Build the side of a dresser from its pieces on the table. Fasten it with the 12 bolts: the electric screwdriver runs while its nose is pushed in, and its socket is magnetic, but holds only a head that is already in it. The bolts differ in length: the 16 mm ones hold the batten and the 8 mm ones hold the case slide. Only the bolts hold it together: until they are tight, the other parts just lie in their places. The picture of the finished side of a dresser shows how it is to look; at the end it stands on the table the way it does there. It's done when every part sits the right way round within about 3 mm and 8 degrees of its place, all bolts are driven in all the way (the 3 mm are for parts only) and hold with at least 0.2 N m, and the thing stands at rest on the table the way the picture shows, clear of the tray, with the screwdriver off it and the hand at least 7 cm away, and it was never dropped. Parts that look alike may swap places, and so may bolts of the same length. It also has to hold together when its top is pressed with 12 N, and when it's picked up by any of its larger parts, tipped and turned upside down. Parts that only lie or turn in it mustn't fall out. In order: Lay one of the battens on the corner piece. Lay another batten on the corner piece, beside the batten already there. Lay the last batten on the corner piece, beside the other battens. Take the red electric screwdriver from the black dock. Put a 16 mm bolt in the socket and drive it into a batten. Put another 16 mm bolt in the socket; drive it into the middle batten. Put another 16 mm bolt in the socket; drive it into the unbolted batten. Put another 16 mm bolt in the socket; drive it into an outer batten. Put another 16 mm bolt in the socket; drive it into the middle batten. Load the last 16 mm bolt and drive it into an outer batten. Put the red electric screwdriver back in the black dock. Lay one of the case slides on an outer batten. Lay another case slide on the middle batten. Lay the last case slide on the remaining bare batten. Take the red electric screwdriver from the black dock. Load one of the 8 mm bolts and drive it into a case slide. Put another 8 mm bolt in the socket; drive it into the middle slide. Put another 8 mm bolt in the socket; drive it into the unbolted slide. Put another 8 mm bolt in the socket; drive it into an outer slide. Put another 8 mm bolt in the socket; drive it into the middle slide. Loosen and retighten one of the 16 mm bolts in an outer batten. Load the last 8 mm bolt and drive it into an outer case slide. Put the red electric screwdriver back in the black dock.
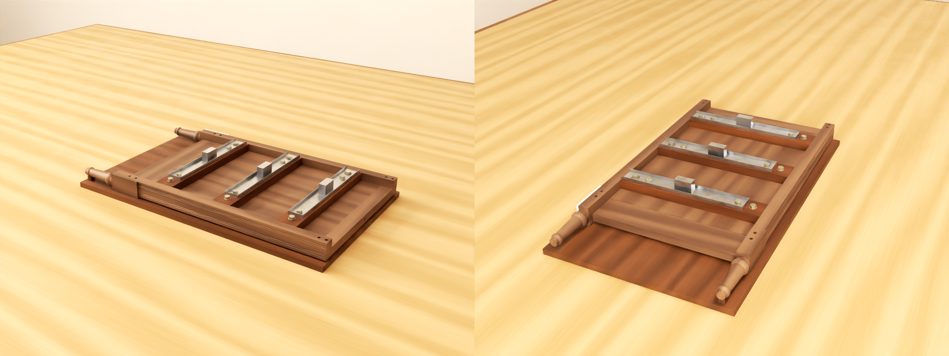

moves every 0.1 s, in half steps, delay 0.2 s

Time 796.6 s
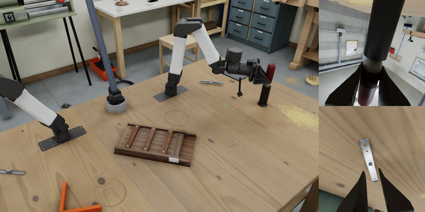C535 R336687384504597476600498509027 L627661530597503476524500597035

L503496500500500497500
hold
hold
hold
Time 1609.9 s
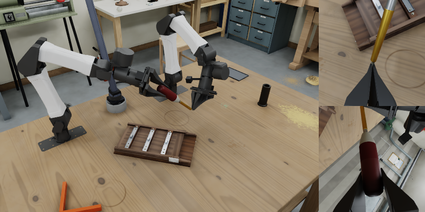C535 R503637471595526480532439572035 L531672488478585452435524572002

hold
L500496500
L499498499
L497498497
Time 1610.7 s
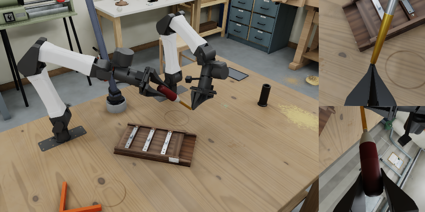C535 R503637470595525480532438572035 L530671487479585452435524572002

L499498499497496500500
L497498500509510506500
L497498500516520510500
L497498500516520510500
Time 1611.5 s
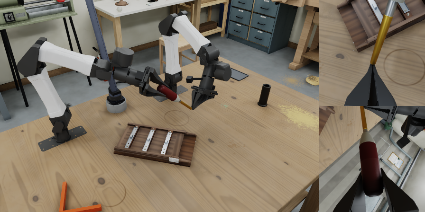C535 R503637471595525480532438572035 L530671487475586457438520576002

hold
hold
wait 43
L497498500499500501514
L497498500499500501509
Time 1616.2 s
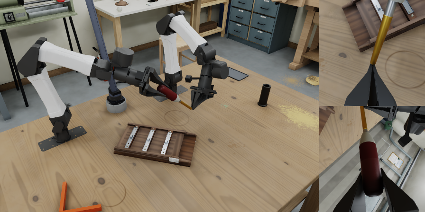C535 R503637470595525480532438572035 L530671487479585452435524572002

hold
hold
hold
L501494501
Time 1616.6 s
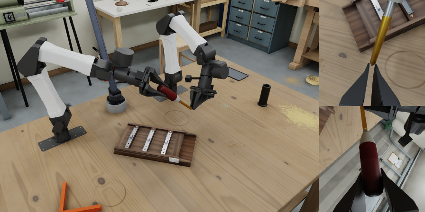C535 R503637470595525480532438572035 L530671487478585452435524572011

L501490504
R511462500 L506484508499504499500
R507464498501502487500 L507482510499512496503
R497466492493498496500 L501482501497524492500
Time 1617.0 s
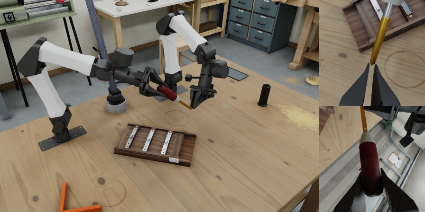C535 R503637470595525480532438572035 L530669488478585452435524572011

R484468482483496503500 L490484487493538487497
R467470476473492513500 L474490466488552483500
R449470467468488522500 L455498448483566480497
R429468461465482530500 L443506441481570479500
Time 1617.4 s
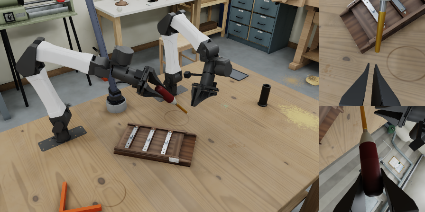C535 R499638469593532480535447577035 L530666487476585454451530581011

R413466460464478534500 L435510440480572478500
R408466466465476536500 L428514442478572479500
R408468472469476532500 L424518443477574478500
R419476474476478524500 L419522446476574479500
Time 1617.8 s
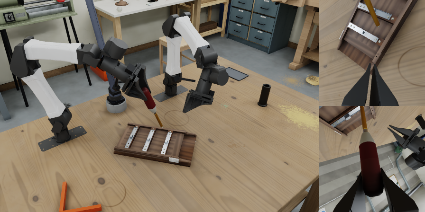C535 R483637461582553481535478591035 L519667476467584457497545589006

R437486478482480519500 L414522450474572481497
R466498478487486507500 L405524452474572481500
R493504482493492499500 L400524453474572483500
R510504484 L396528458473572485500
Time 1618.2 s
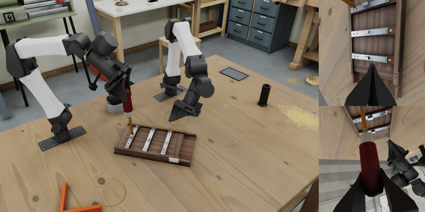C535 R465636457571569483525499597035 L503672466459583462544555571000

R517500488 L396532463473570485500
L401538473474564486500
R518488493 L409542482477556489500
R517486494 L432544490484542493500
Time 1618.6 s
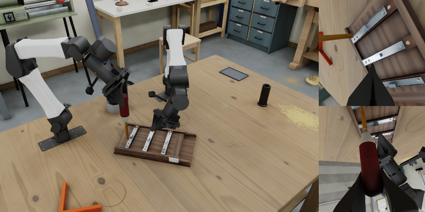C535 R464640454570570484523500597035 L484677459452582469575557533000

L457540492490526496500
L477532495
L490522496497506500500
hold
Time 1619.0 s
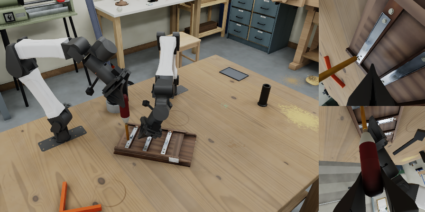C535 R464640454570570484523500597035 L472685457448581474583556509000

hold
hold
hold
hold
hold
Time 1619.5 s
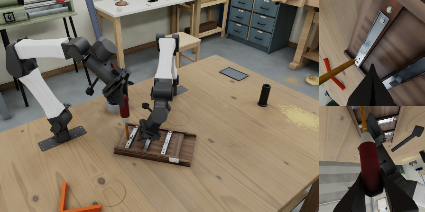C535 R464640454570570484523500597035 L472687457448581474583556507000

hold
hold
hold
hold
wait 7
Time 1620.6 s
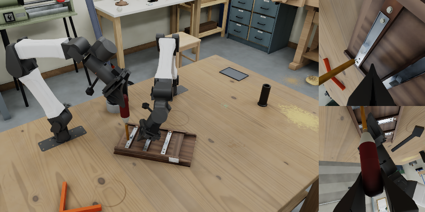C535 R464640454570570484523500597035 L472687457448581474583556507000

hold
hold
hold
hold
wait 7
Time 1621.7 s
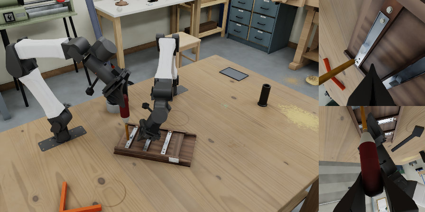C535 R464640454570570484523500597035 L472687457448581474583556507000

hold
hold
hold
hold
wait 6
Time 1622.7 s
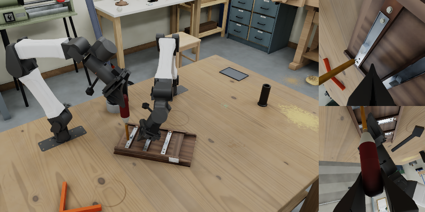C535 R464640454570570484523500597035 L472687457448581474583556507000

hold
hold
hold
hold
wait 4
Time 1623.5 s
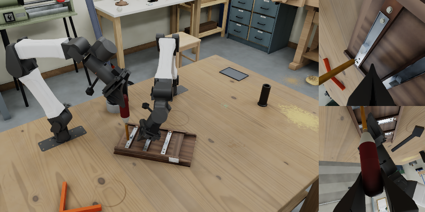C535 R464640454570570484523500597035 L472687457448581474583556507000

hold
hold
hold
hold
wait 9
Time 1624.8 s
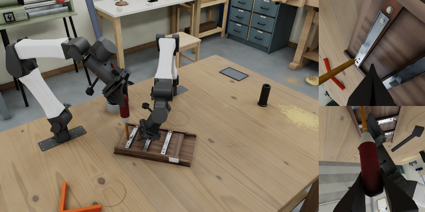C535 R464640454570570484523500597035 L472687457448581474583556507000

hold
hold
hold
hold
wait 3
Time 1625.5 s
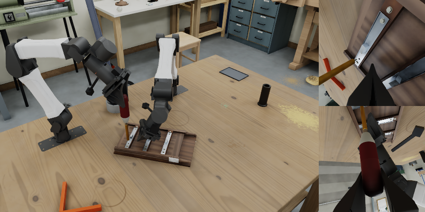C535 R464640454570570484523500597035 L472687457448581474583556507000

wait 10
R515486496
R515492490
R514496488
R515496490
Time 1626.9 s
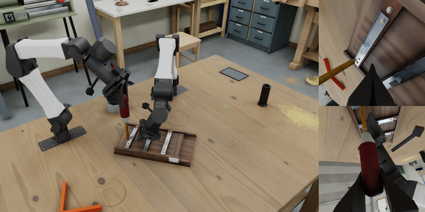C535 R464640454570570484523500597035 L472687457448581474583556507000

R515492496
R515490496
R515490496
R516490498
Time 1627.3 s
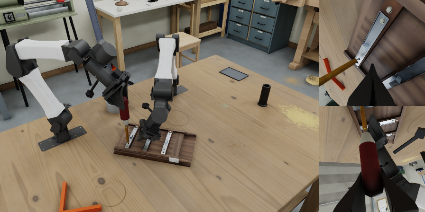C535 R464642453570570484523500597035 L472687457448581474583556507000

hold
R514486497
hold
hold
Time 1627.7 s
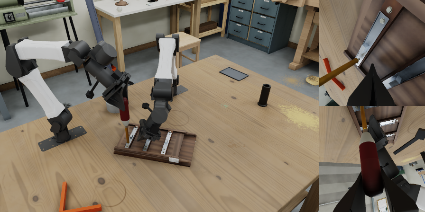C535 R464643453570570484523500597035 L472687457448581474583556507000

hold
hold
hold
hold
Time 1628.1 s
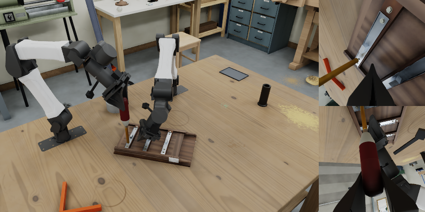C535 R464643453570570484523500597035 L472687457448581474583556507000

hold
hold
hold
hold
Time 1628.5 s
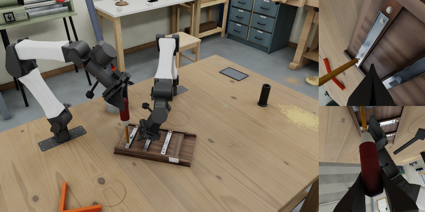C535 R464643453570570484523500597035 L472687457448581474583556507000

hold
hold
hold
hold
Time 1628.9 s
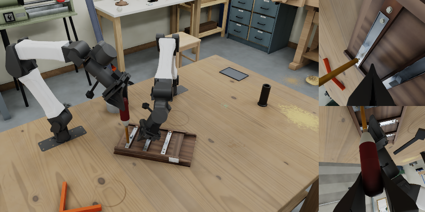C535 R464643453570570484523500597035 L472687457448581474583556507000

hold
hold
hold
hold
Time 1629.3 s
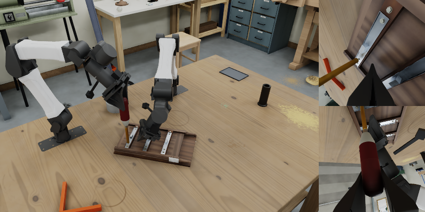C535 R464643453570570484523500597035 L472687457448581474583556507000

hold
hold
hold
hold
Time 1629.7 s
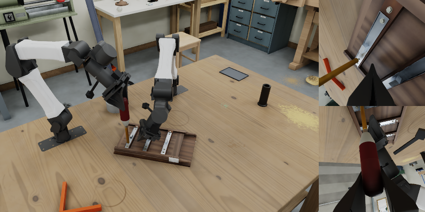C535 R464643453570570484523500597035 L472687457448581474583556507000

hold
hold
hold
hold
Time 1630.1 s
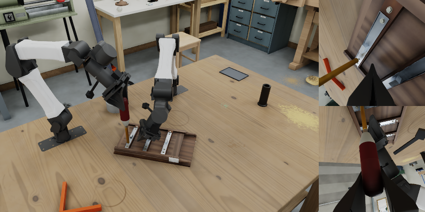C535 R464643453570570484523500597035 L472687457448581474583556507000

hold
hold
hold
hold
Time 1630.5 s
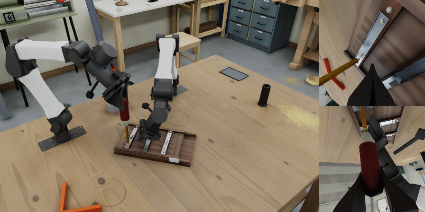C535 R464643453570570484523500597035 L472687457448581474583556507000

hold
hold
hold
hold
